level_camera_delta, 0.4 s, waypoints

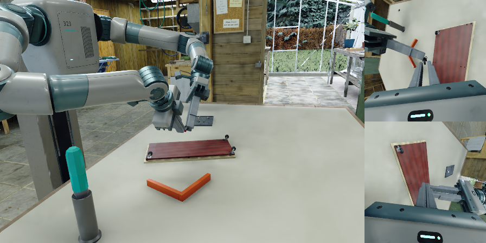R -21 284 816, 24 70 67, 23 -71 66, 0. L 11 285 840, -23 71 -67, -27 61 74, 16. Base. Camera 1156, -2 30 95, 100 5 0

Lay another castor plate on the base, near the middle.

R500500500500500500499 L500500500500500500484 B500500500
